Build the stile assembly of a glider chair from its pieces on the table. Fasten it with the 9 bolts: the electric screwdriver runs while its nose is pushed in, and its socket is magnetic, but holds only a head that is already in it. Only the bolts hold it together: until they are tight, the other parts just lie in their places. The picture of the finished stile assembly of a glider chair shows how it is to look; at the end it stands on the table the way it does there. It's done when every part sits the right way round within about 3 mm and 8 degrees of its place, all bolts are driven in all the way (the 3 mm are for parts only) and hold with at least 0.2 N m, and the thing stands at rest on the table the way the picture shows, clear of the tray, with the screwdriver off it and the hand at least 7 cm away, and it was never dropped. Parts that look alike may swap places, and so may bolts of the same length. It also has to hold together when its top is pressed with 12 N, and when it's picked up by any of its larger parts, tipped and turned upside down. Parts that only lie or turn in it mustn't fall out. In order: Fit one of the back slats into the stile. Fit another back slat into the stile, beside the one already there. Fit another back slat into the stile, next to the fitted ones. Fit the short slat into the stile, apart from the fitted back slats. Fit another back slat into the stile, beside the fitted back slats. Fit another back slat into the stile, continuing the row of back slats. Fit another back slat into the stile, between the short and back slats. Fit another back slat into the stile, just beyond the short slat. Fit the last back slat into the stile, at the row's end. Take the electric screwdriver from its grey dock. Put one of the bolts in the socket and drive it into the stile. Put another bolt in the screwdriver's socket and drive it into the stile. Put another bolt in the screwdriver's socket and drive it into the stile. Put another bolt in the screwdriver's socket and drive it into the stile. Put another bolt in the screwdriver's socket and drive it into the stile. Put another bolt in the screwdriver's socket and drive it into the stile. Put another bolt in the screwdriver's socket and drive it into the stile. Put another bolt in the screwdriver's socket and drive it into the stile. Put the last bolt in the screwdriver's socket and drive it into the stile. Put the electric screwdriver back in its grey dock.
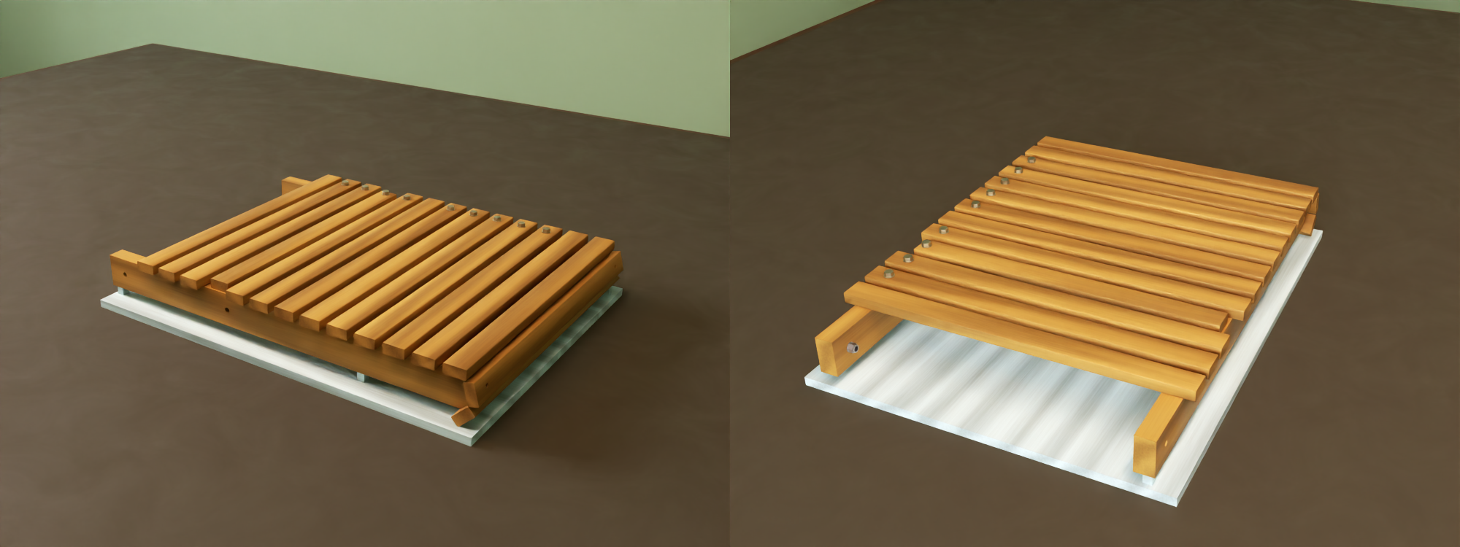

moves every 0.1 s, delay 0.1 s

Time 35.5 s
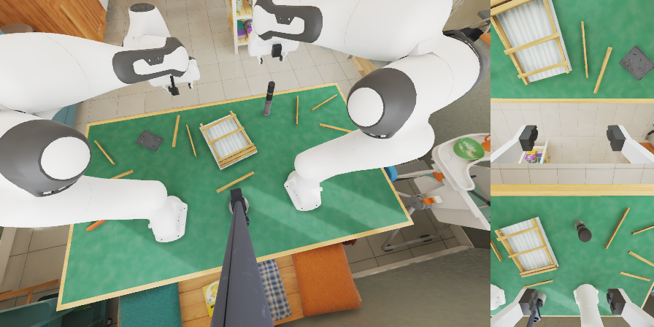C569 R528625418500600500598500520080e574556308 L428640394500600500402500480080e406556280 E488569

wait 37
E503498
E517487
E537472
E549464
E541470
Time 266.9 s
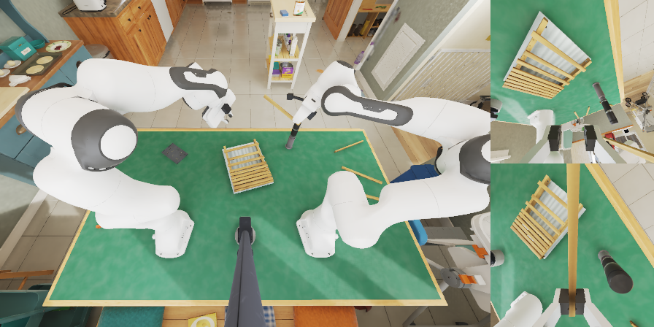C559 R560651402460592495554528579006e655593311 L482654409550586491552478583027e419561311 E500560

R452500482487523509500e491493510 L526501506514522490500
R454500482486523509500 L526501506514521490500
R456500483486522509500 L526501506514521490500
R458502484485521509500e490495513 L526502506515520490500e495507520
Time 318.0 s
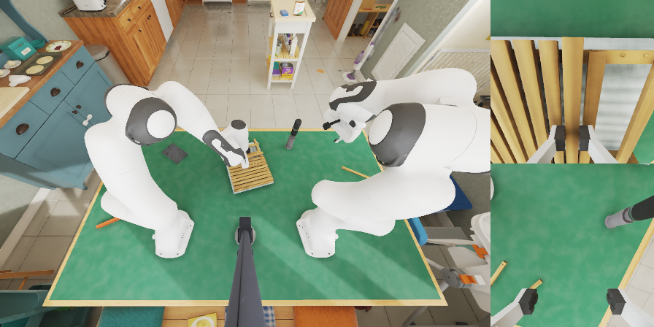C559 R615670393478597490466502594080e591559302 L495710384502600500471500596015e432574336 E500560

R546524487499515492500
R546525487499515492500
R546526487499515492500
R546527487500515492500
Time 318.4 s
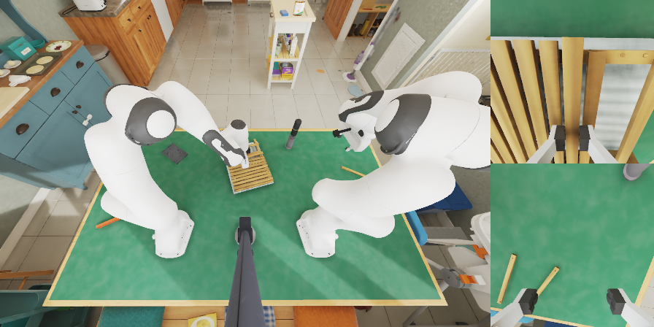C559 R635680388486599491488507599080e597560306 L495709384503600500471500596015e432574336 E500560

R545527487500514492500
R545527487500514492500
R545527488501515492500
R545527488502515493500e529512514
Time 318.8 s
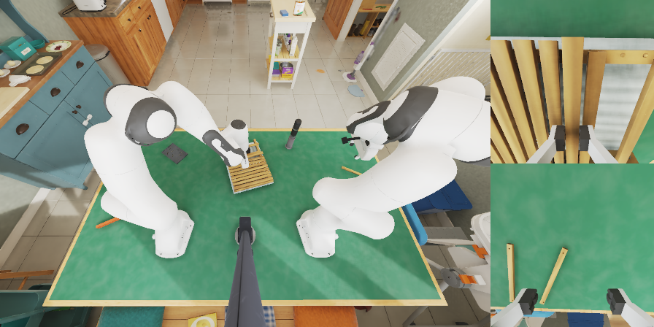C559 R654691382495600493511508599080e606562313 L495709384502600500471500596015e432574336 E500560

R544528488502514493500
R545528488502514493500
R541526489501513493500
R536522490501511494500
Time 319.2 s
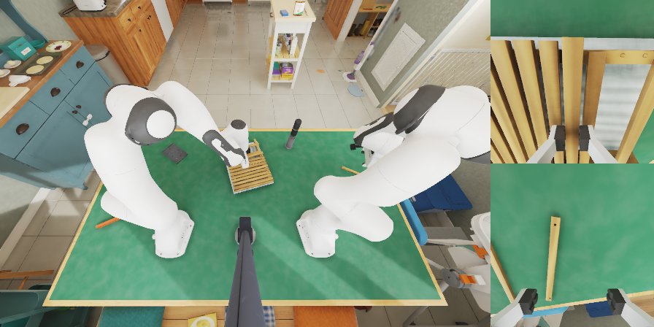C559 R673702377503600495533504594080e618568319 L495709384502600501471500596015e432574336 E500560

R526517493502508495500
R517512495501506497500
R508506498501503498500
R503502500
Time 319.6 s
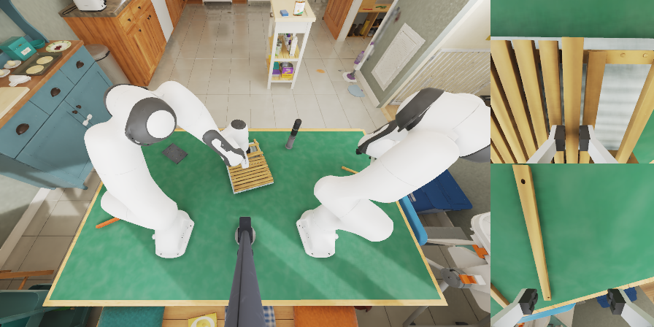C559 R685710373508600495545500589080e625573324 L495709384502600500471500596015e432574336 E500560

hold
hold
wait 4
L500501500
L500502500500501499500
